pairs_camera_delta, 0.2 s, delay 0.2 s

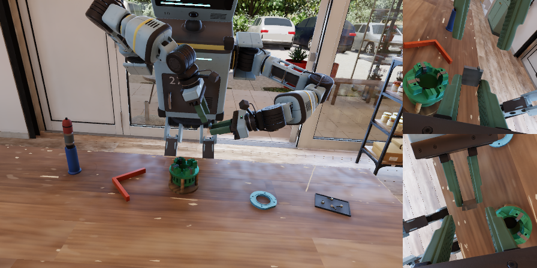R 13 -66 903, 35 78 52, -16 60 -78, 42. L 46 -17 933, -92 18 35, 17 -60 78, 23. Base. Camera 609, 5 -90 -44

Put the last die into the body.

R: position x=+3 y=+4 z=+2 rotation rx=+0.5 ry=+0.8 rz=+0.4 | L: position x=+0 y=-1 z=-1 grip=-22 | base forward=+0 left=+0 turn_left=+0.0
